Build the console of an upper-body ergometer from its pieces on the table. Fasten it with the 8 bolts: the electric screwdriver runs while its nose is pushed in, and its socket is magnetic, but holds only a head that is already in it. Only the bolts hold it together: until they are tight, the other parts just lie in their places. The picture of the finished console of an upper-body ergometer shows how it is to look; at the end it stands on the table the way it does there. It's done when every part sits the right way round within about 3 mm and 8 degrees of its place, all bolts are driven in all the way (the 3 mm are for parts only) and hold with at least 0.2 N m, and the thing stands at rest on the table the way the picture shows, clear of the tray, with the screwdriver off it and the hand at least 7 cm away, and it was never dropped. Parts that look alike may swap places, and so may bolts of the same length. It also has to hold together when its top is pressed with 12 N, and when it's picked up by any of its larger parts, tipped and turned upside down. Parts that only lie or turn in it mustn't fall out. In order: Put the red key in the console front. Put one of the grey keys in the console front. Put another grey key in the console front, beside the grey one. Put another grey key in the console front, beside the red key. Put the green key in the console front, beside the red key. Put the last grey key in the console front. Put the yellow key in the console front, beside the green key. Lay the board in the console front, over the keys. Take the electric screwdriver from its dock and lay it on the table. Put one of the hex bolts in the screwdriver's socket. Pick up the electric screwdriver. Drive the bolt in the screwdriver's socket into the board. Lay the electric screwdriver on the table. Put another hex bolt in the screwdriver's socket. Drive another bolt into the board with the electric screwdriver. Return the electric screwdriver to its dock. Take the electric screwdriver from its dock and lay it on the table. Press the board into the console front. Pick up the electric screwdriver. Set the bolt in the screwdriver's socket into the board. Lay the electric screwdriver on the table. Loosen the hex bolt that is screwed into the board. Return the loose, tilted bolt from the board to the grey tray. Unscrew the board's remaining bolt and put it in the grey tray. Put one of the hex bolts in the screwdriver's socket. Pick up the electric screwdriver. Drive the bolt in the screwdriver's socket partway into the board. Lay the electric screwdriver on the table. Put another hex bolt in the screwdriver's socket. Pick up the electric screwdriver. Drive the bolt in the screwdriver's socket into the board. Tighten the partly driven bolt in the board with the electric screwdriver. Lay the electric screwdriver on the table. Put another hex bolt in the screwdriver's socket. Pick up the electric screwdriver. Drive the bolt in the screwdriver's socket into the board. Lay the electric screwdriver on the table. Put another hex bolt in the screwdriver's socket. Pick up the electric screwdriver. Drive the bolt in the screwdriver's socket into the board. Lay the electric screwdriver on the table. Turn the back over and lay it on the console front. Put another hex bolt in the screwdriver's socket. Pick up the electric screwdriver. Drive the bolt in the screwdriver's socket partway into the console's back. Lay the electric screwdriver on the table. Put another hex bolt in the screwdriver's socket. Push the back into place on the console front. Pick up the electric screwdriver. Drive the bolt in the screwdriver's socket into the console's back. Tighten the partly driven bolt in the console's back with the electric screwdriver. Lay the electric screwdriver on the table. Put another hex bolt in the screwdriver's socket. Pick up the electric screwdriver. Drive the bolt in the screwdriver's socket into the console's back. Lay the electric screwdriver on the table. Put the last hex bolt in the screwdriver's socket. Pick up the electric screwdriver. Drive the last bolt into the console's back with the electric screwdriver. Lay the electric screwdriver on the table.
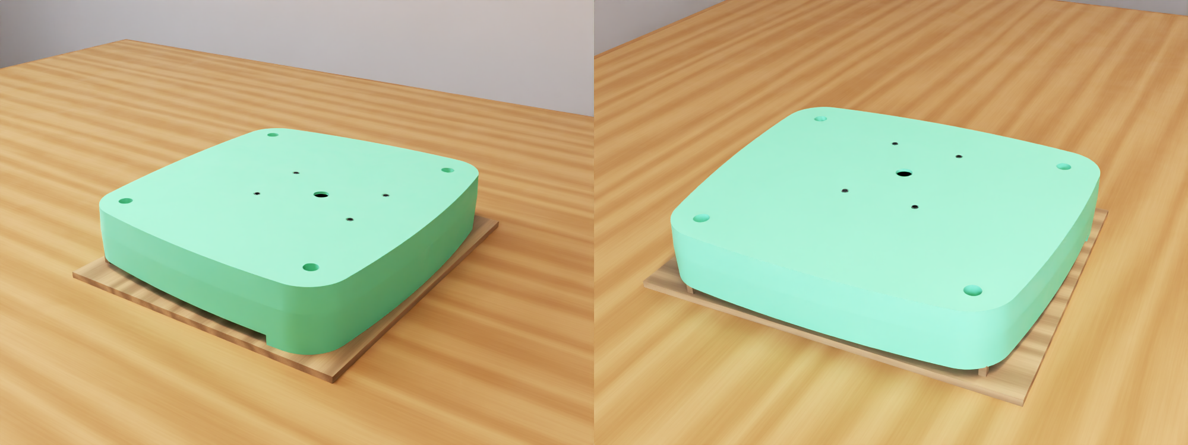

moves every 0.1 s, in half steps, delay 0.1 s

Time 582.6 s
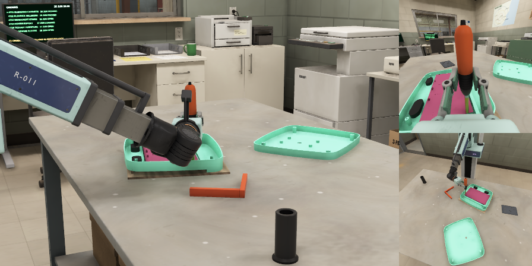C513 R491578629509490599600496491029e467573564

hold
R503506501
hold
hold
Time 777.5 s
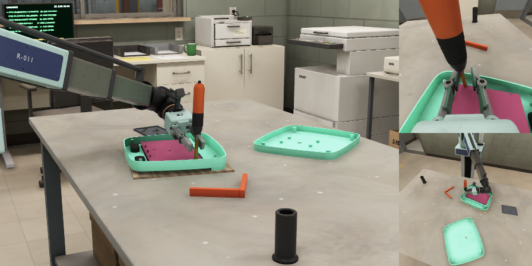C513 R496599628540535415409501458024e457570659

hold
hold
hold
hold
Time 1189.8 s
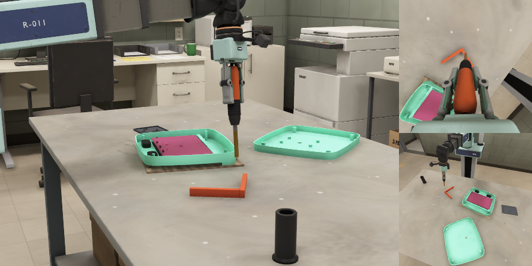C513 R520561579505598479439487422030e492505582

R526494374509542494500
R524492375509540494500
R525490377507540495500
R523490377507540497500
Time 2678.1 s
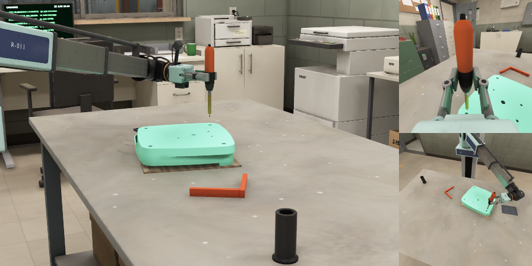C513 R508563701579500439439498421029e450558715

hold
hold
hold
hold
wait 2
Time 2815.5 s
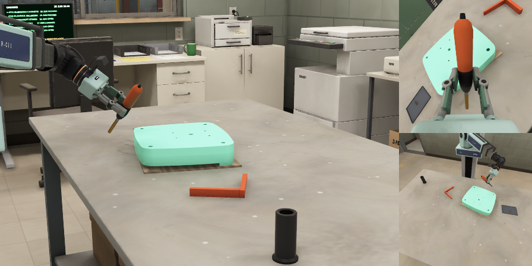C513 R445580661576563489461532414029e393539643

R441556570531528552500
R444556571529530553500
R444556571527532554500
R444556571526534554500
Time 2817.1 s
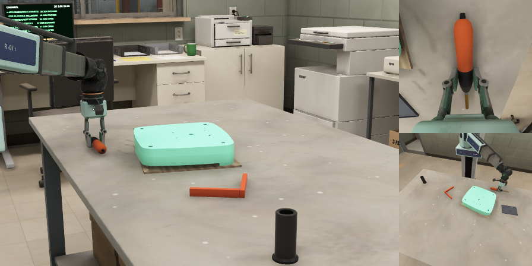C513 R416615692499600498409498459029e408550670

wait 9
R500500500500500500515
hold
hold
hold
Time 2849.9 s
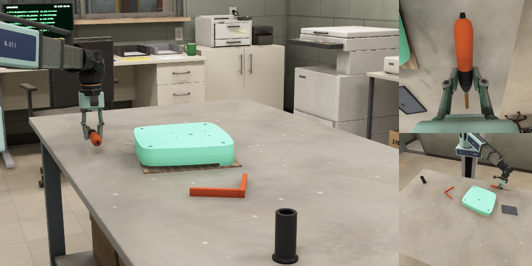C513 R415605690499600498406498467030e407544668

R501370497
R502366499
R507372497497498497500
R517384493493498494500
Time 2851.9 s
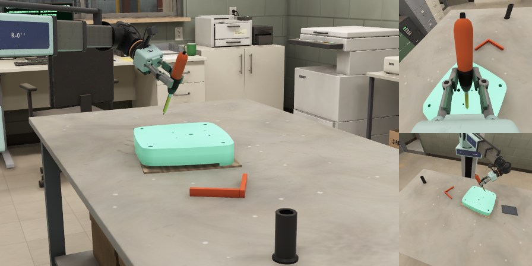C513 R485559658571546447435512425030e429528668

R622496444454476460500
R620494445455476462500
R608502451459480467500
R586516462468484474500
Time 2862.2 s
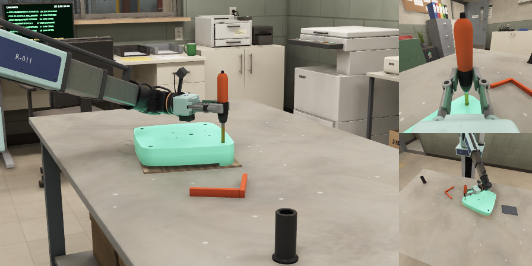C513 R515575645589498454454499411030e449568652

hold
R500504500
hold
R500506500
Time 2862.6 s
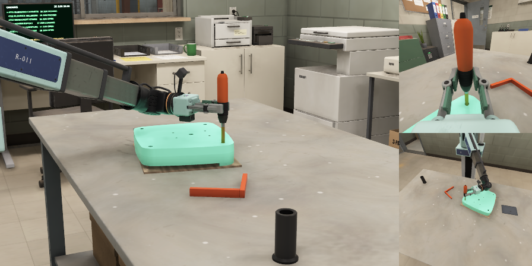C513 R515576645589498454454499411030e449569652

hold
hold
hold
hold
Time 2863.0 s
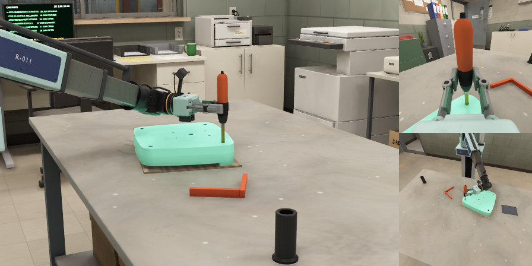C513 R515576645589498454454499411030e448569652

hold
hold
hold
hold
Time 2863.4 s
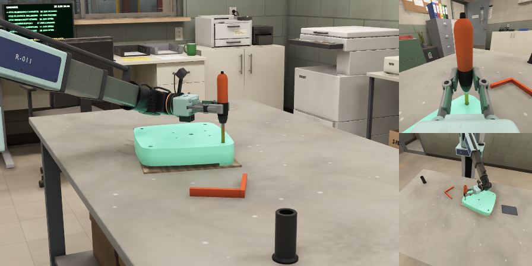C513 R515576645589498454454499411030e448569652

R500506500
hold
hold
hold
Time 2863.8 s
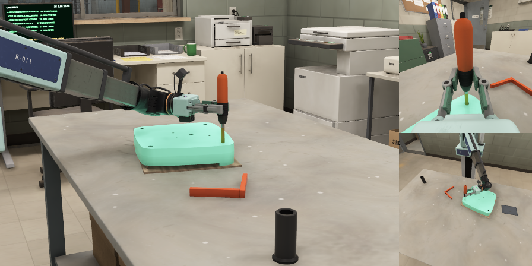C513 R515576645589498454454499411030e448569652

hold
hold
hold
hold
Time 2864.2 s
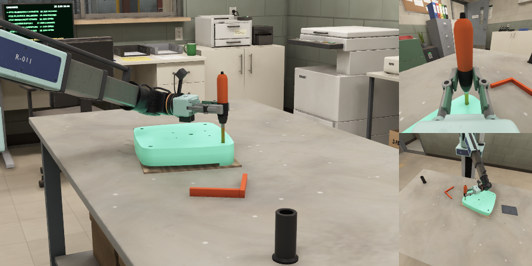C513 R515576645589498454454499411030e448569652

hold
hold
R501506502
hold
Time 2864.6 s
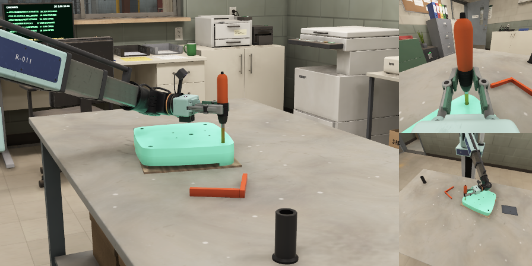C513 R515576645589498454454499411030e448569652

hold
hold
hold
hold
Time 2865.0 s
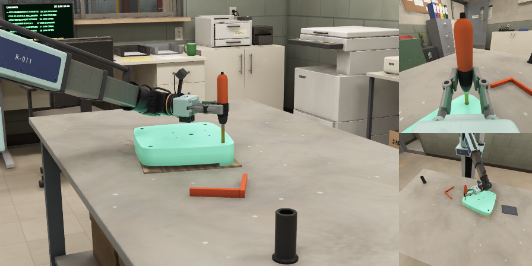C513 R515576645589498454454499411030e449569652

hold
R500506500
hold
hold
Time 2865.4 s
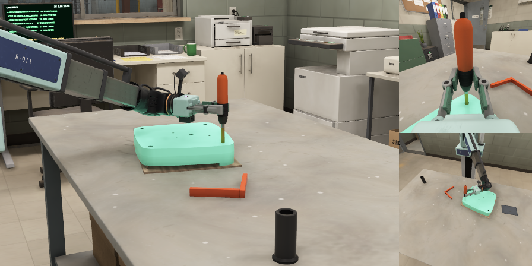C513 R515576645589498454454499411030e449569652

hold
hold
hold
hold
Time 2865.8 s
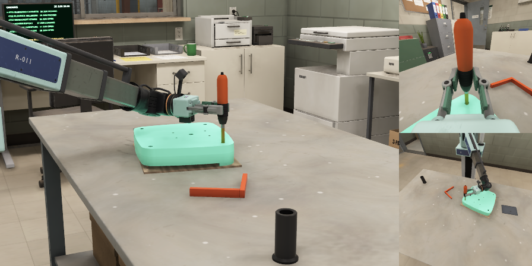C513 R515576645589498454454499411030e448569652

hold
hold
R500506500
hold
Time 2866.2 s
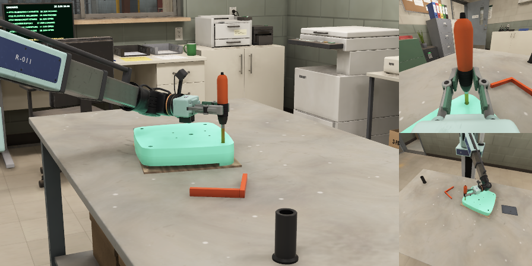C513 R515577645589498454454499411030e449570652

hold
hold
hold
R500504500
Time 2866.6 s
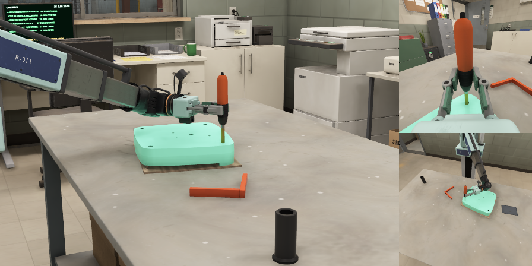C513 R515577645589498455455499411030e448570652

hold
hold
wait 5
R503500501
R503496501
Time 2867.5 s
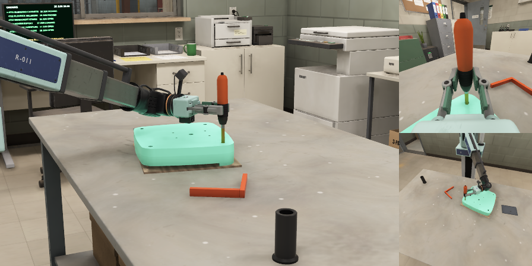C513 R515577645589498454454499411030e448570652

hold
R500500500500500500500
R500500500
hold
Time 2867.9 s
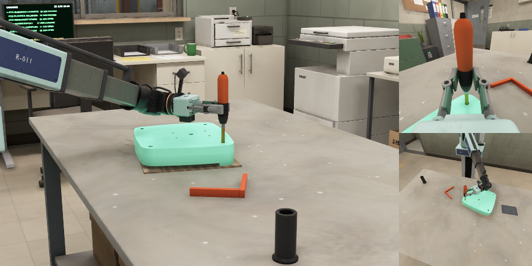C513 R515576645589499454454498411030e449569652

hold
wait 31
R500494500
R500468500
R500440500
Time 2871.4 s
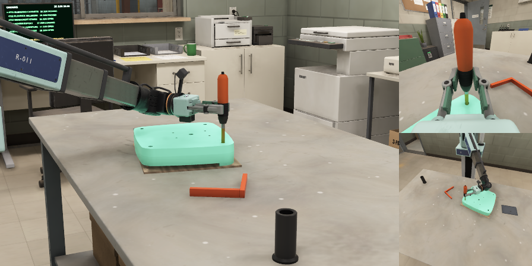C513 R515576645589499454454498411030e449569652

R498426501
R494432502502500499500
R481432507506502504500
R461426515513506512500
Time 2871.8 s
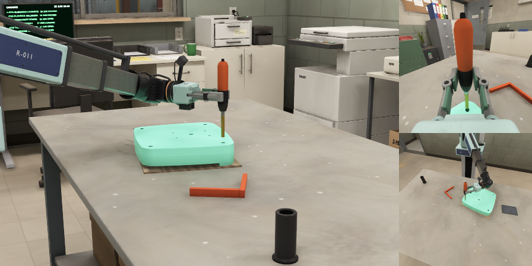C513 R515567645589499454454499411030e448560652

R433432531524512523500
R408448545533516530500
R392468553537518535500
R384484554540520536500
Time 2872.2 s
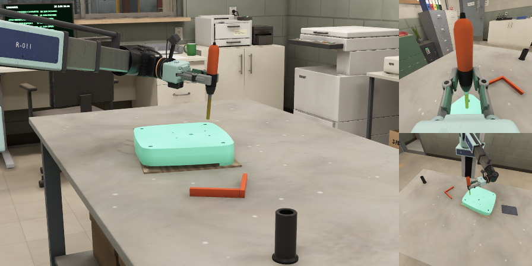C513 R505555649585515450449504414030e441542658

R380496555541520538500
R381504557541520540500
R379506558541520540500
R381506559541520540500
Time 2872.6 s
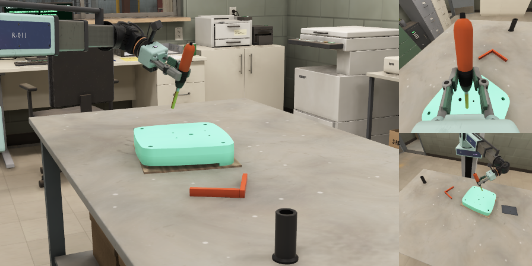C513 R485554659572546448438511422030e430526667

R380504560541520540500
R378504561541520540500
R376504561541520540500
R376504561543520539500
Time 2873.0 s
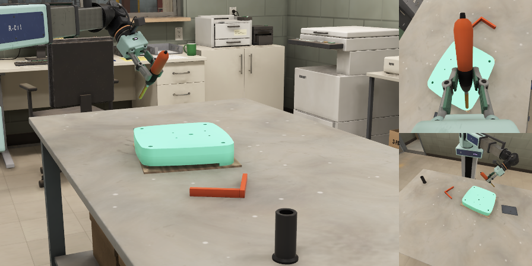C513 R466556668555570454428512432030e422514672

R380510560541520540500
R385516558541518538500
R396530553537516535500
R407546547531516531500
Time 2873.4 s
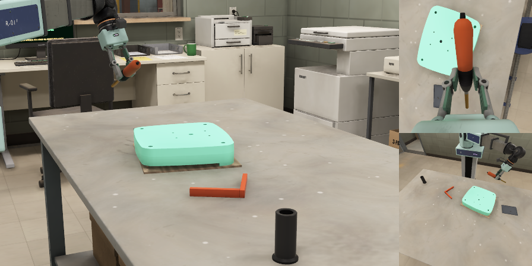C513 R445557678532590469418510443030e415506673

R423564539527514526500
R438584533523510521500
R452602525517508517500
R461614522514506514500
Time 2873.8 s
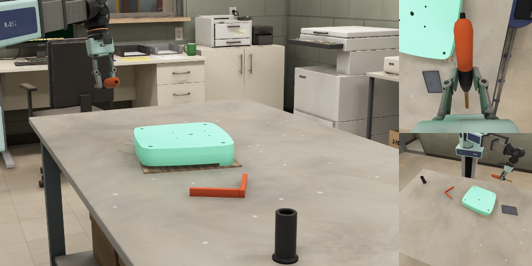C513 R427568686512598486412504453030e411511672

R467622519511506513500
R468624517511506511500
R470622516510506509500
R472614515509504507500
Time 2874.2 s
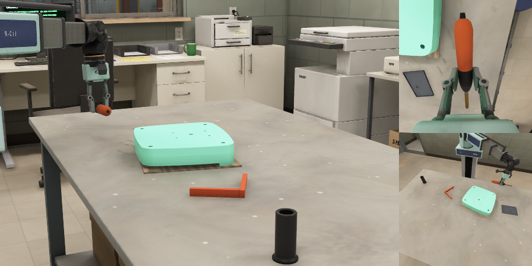C513 R421589690504600493410500456030e409528671

R478596511508502505500
R486578503
R494562500503500503500
R497550499
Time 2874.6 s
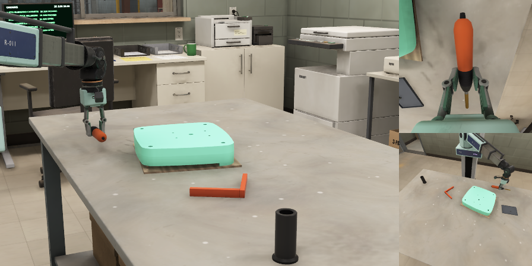C513 R416607692500600498409499458030e408543671

R500536500
R502522499
hold
R499504498
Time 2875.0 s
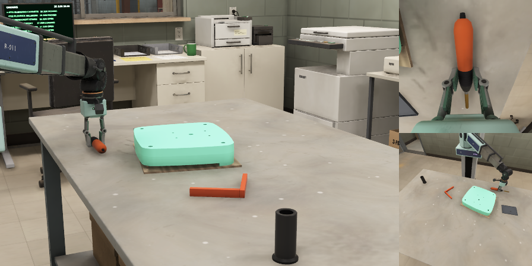C513 R416614692499600499409499458030e408550671

hold
hold
R500500500
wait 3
R500502500500500500515
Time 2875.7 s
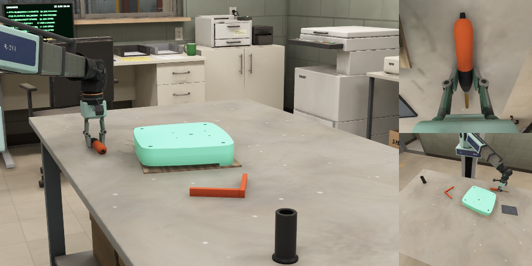C513 R416615692499600498409499458030e408550671

hold
hold
hold
R500496500
R500480500
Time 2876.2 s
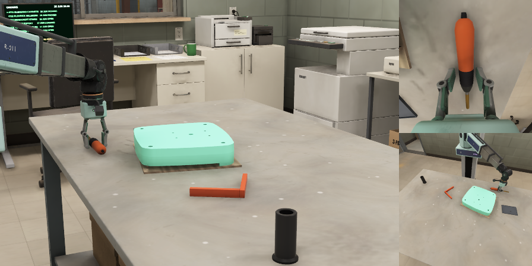C513 R416615692499600498409499458045e408550671

R502464499500502500500
R506448504500510500500
R511444513500520500496
R525456527500538500500
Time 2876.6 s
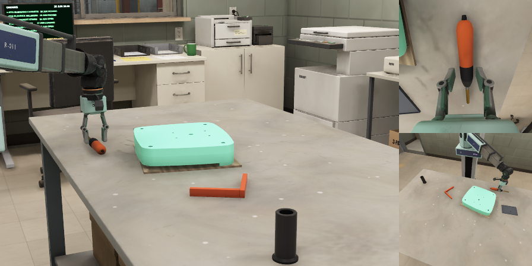C513 R417610692499600498409499459045e408546671

R538478541500554500493
R547494548500566500500
R548500552502570499496
R546500551502570499500
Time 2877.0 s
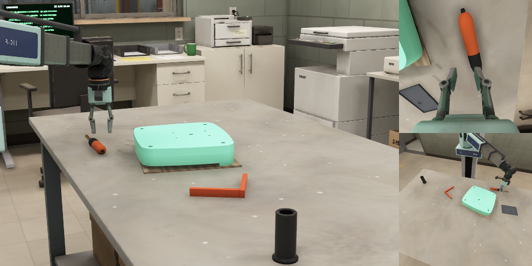C513 R422605698499600498401498486038e413542677

R544500552502570499497
R544500552500570500500
R546502553500570500496
R548502552502570499500
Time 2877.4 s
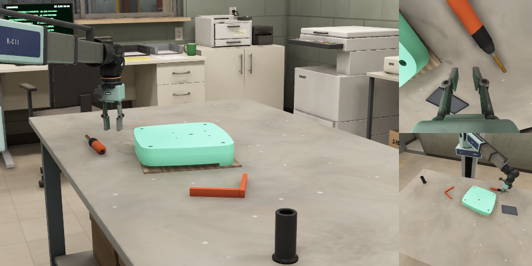C513 R429605706498600499404498528032e420542686

R548502552502570499497
R546502551502570499500
R546502553502570499497
R546502553502570499500
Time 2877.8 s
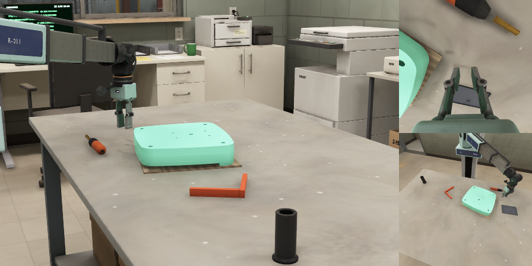C513 R436605714498600500421498561025e428542695

R546502553502570499496
R544500552500570500500
R544500552500570500497
R544500552502572499500
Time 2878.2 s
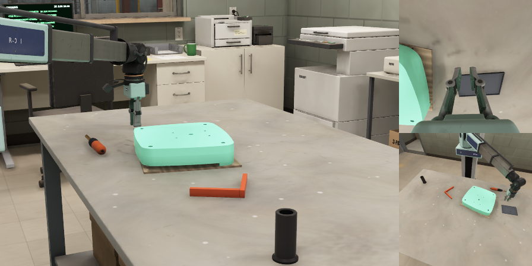C513 R444605725498600501458498591019e435543704

R544502552502572499496
R546502551502570499500
R546502553500570500497
R546502553500570500500
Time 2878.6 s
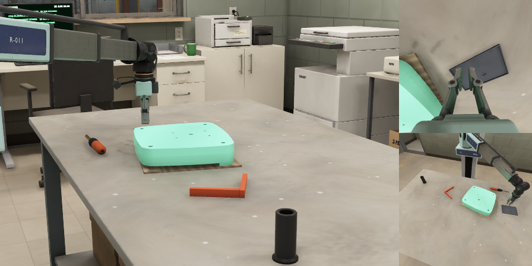C513 R451606734499600501499498600013e443543713

R543504550502568499500
R538512543502560499500
R532520533502550499500
R523528521500532500500
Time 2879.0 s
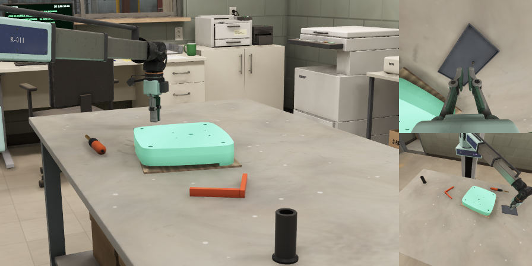C513 R458606743499600502539499592010e450544722

R513532510500516500503
R504524505500506500503
R501512502499502498503
hold
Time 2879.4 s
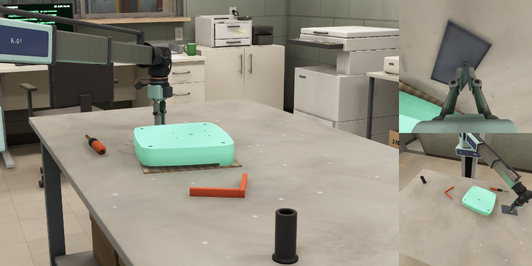C513 R461611746499600502552499586011e453548725

R500500500500500500496
hold
hold
hold
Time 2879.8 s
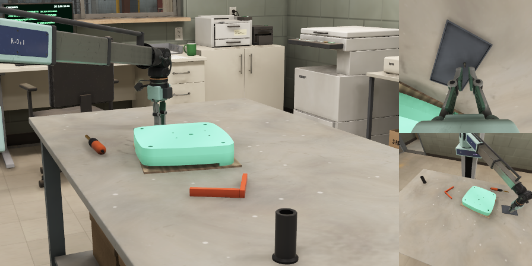C513 R461612746499600502552499585011e453549725

hold
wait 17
R500502500
R499512498499498498500
R497522497501496497500
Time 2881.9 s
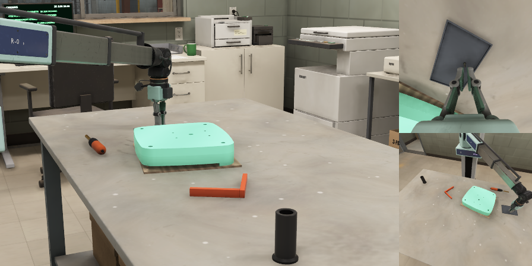C513 R461612746499600502552499585007e453549725

R497526497
R497522499
hold
R500506500
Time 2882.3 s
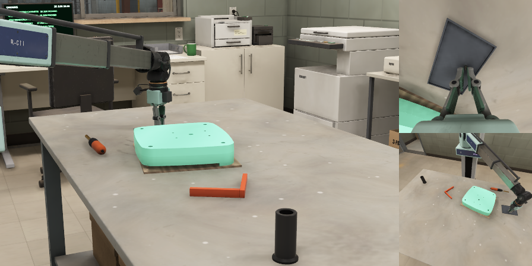C513 R461615746500600502551498586007e452552725

hold
R500502500500500500495
hold
hold
hold
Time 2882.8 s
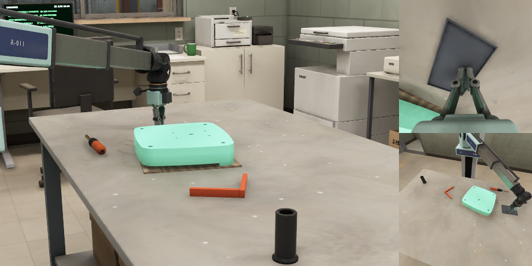C513 R461616746500600502551498586002e452553725

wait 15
R501494502
R501476502
R494464500499492498500
R482464498502480495500
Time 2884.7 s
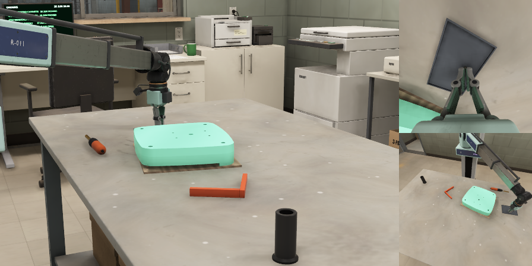C513 R461615746500600502551498586002e452551725

R468478495504464488500
R453494495506448483500
R443502492505438479500
R438506490504434477500
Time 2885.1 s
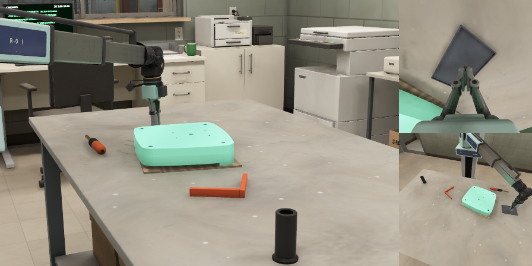C513 R457610745506600505534494594002e445547722

R437506488504434477500
R437504486504432477500
R438502484504432477500
R438500485501432476500
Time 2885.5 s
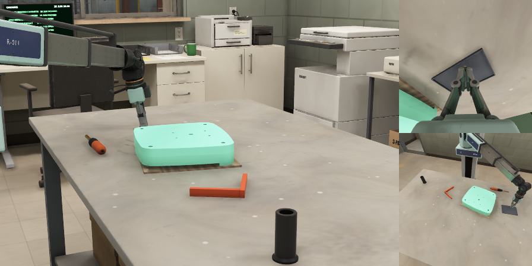C513 R446611743516598512494489599002e429549716

R438498485501434474500
R437500488500434472500
R438500485498434473500
R440500483497434471500
